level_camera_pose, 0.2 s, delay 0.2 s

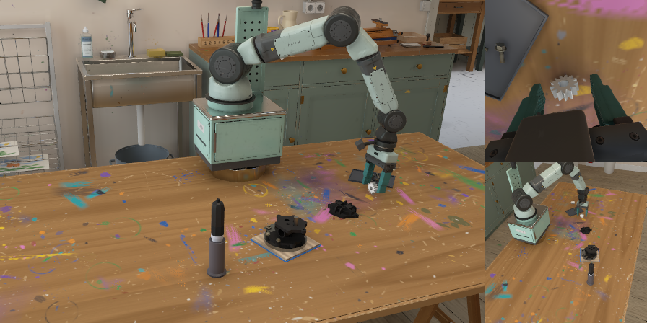R 451 745 1596, -13 99 -7, 45 0 -89, 64. Camera 775, 1 39 92, 100 -4 0
R613686649487599493545500411064

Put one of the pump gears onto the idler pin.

R611686648531594515545500411064
